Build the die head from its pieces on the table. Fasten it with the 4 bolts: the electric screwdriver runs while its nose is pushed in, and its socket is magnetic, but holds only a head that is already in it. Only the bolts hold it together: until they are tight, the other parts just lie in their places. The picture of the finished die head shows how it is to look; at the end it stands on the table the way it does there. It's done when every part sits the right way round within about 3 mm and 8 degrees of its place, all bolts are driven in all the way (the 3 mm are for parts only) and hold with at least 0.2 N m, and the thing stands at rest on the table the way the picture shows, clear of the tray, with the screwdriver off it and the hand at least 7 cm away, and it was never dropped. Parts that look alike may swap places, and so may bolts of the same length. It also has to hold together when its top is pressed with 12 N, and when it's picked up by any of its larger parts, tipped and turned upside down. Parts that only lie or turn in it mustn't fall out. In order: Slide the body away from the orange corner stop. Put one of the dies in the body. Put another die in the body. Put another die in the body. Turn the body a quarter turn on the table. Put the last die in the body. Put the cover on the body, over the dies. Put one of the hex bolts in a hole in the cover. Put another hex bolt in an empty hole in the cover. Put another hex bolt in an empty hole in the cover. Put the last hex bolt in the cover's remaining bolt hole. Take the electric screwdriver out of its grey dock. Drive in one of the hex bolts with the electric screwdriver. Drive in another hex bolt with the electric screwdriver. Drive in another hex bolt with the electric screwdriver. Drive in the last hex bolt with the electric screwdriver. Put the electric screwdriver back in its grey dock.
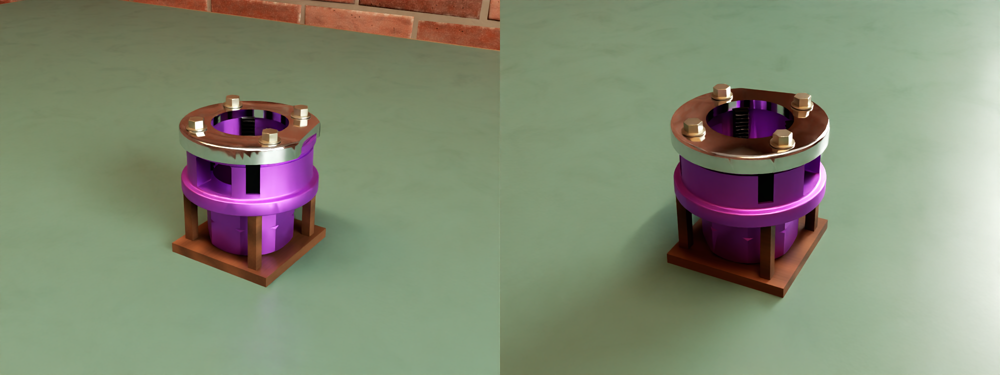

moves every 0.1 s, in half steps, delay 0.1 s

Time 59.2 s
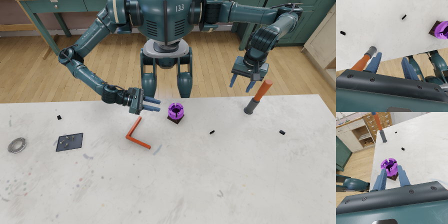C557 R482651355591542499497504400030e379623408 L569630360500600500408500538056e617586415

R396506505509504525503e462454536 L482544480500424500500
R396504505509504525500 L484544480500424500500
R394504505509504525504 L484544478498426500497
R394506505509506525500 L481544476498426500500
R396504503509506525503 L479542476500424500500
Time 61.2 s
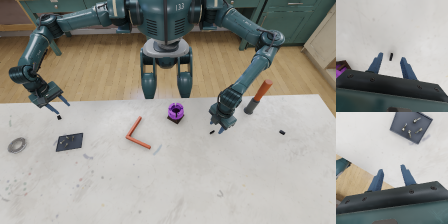C557 R367659359510600499430506429047e361599434 L550672337500600501551501414049e598600393

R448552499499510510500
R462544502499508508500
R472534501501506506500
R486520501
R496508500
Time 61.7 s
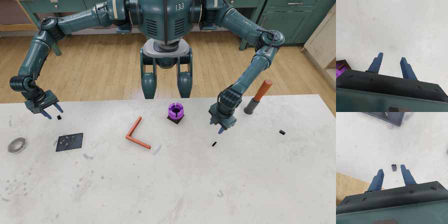C557 R353671359500600500423500437047e362602432 L550672337500600501551501414049e598600393

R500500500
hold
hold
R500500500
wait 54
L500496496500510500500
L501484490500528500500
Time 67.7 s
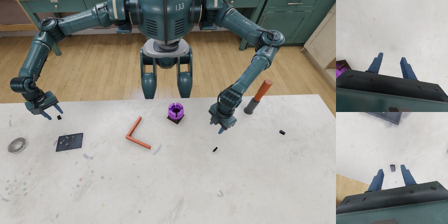C557 R352672359500600500423500437047e362602432 L550672337500600501551501414049e598600393

L500480478500548500500
L496486466500566500500
L496492458500576500500
L497496452500578500500
L497498450498578500500
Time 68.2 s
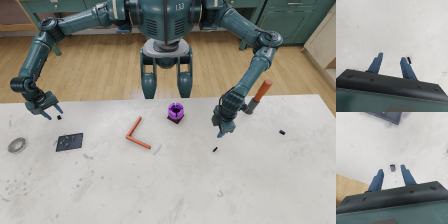C557 R352672359500600500423500437047e362602432 L550668330500600501504501400049e594599390

L497500450498576500500
L497502454500570500500
L496504458500562500500
L494508466498552500500
L495516474498540500500
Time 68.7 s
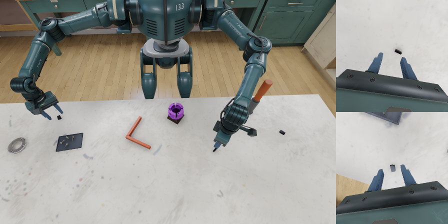C557 R352672359499600500423500437047e362602432 L549668318500600501441501419049e582601384

L498518484498526498500
L499510492498512498500
hold
hold
hold
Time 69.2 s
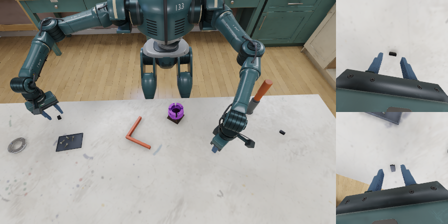C557 R352672359500600500423500437047e362602432 L548671314500600500425500434049e577603382

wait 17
L500500500500498500495
L500502502500472502500
L502502504499438506491
L504504504497416506500
L505506506497408508495
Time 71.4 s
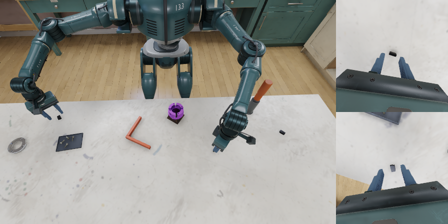C557 R352672359500600500423500437047e362602432 L548671314498600499442498418038e578603383

L503506506497406510500
L505504506499404510495
L503502506501406512500e523494510
L503502506501406512500
L505512506501420510500
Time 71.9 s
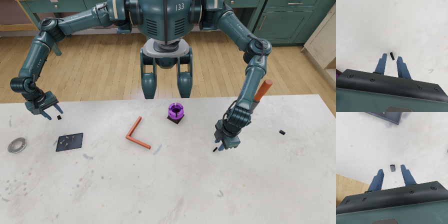C557 R352672359500600500423500437047e362602432 L549673315492600494527496404028e585603386

L504526504503438510500
L502534504503464508500
L500532502500486502503
L500520502
L500508502500500500496
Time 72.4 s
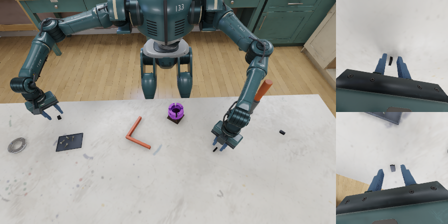C557 R352672359500600500423500437047e362603432 L550679316490599491569501428030e588606387

hold
hold
hold
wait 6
L498502498
L498504498
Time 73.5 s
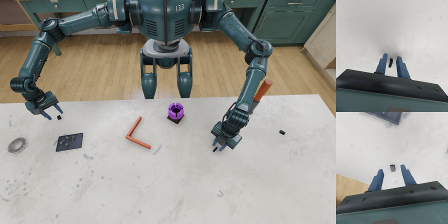C557 R352672359500600500423500437047e362603432 L550680316490599491569500428026e588606387

L500506498
L500506498
hold
L500504500
hold
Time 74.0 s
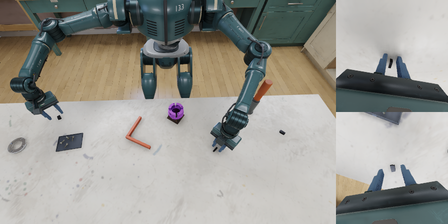C557 R352672359500600500423500437047e362603432 L550681315490599491569500428026e587607387

L500504502
L500506502
hold
L500500500
hold
hold
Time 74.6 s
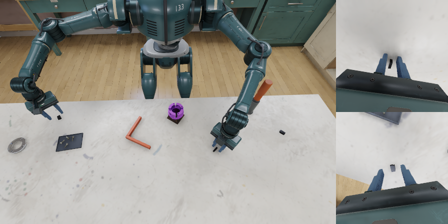C557 R352672359500600500423500437047e362603432 L550681315490599491569500428026e587607387

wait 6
L500500500500500500474
L500500502
hold
hold
hold
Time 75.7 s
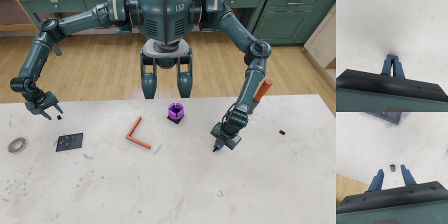C557 R352672359500600500423500437047e362603432 L550681316490599491569501428007e587607387

hold
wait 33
L500496500500502500500
L500474500500512500500
L498448498498526500500
L496426500494546501500
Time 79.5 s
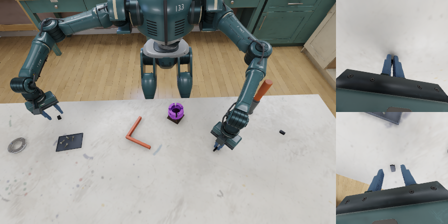C557 R352672359500600500423500437047e362603432 L550679316489599491566500425007e588606387

L494416505492562501500
L493422509492570501500
L487440513490574501500
L484464518488574501500
L484480522488574501500
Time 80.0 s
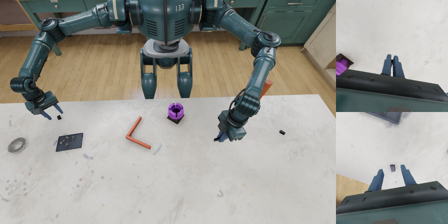C557 R352672359500600500423500437047e362603432 L548660318483598491515494401007e593598389

L481490526486574501500
L479496528484574502500
L479500528484574502500
L479500526484574502500
L479500528482574502500
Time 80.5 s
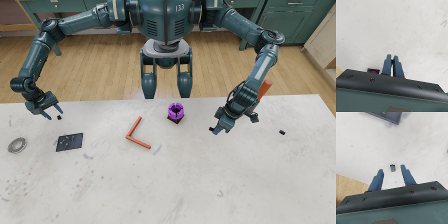C557 R352672359500600500423500437047e362603432 L543657325476597491448480417007e597599393

L481500528480572502500
L481500528478572502500
L479498528478572502500e513500513
L477498529478572504500
L477500531476572503500
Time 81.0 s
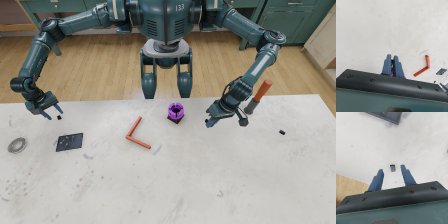C557 R352672359500600500423500437047e362602432 L537656334468594492408467481007e602601397

L479502532474572503500
L481498530474572503500
L481498530472572503500
L481498528470570505500
L477500531471568507500
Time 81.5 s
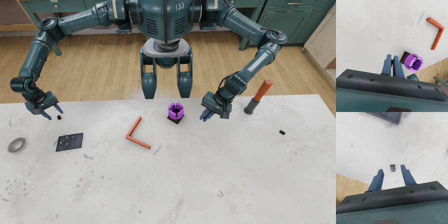C557 R352672359500600500423500437047e362602432 L532656342461592493416468545007e605603400

L473498531469568509500
L470494535468566517500
L468494540466562526500
L466494540468554536500
L464494538470544543500
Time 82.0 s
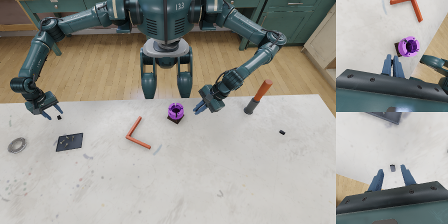C557 R352672359500600500423500437047e362602432 L524655352442581494469484594007e610609407

L466496536475532547500
L471496531479524544500
L478496524484516536500
L484498518489510525500e508520517
L491500509493504513500
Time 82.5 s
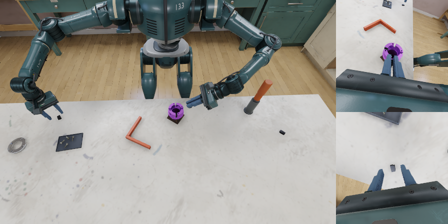C557 R352672359500600500423500437047e362602432 L516654360415553498496499600007e613618416

L498500502498502504500
hold
hold
hold
hold
hold
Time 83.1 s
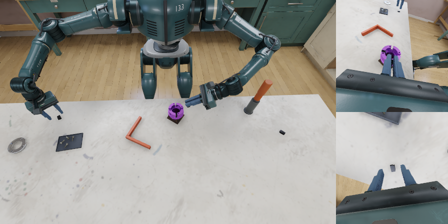C557 R352672359500600500423500437047e362603432 L516655360413549498498500600007e614618416

L498500500498500500500
L496500502489504507500
L494500505480506516500
L494500505474506521500
L494500503472506523500
L494500503472506523500
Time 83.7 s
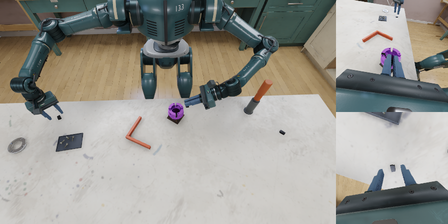C557 R352672359500600500423500437047e362603432 L514655361409540495501513599007e614622419

L492500505470506521500
L490500505470504519500
L490502505470502519500
L485508506471502515500
L481514508477502508500
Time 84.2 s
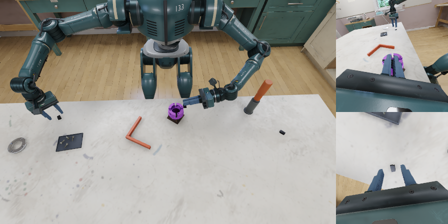C557 R352672359500600500423500437047e362603432 L512655362402519491499540591007e612632426

L486510505486500503500
hold
hold
hold
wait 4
L498502500
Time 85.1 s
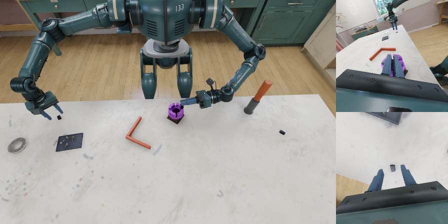C557 R352672359500600500423500437047e362603432 L510657363402515489498550586007e610636427

L498504500
L498508500500500498500
hold
L500504500502498498500
L498502502506498497500
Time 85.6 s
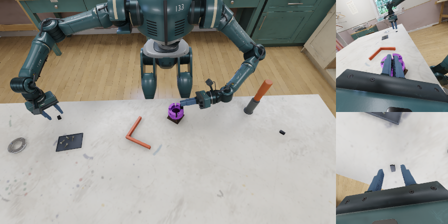C557 R352672359500600500423500437047e362603432 L509658363402515489498550586007e610637427

L498500502510498497500
L498500500514500497500
L500500496520500498500
L500500496524498497500
L502498496526498497500
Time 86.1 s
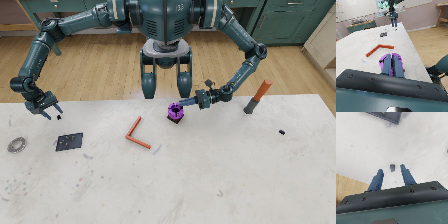C557 R352672359500600500423500437047e362603432 L509658363402519490498538592007e610635425

L502498496526500497500
L500500496528500497500
L499502494528500497500
L500504496524500497500
L500504496522498498500
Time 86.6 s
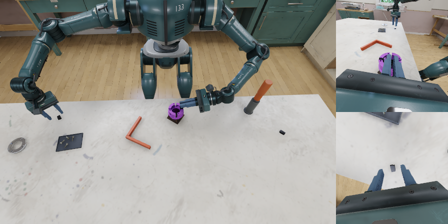C557 R352672359500600500423500437047e362603432 L509658361403524496499512599007e610631420

L500504496518500500500
L500506496512500501500
L500508498508500499500
L500508498
L500510498
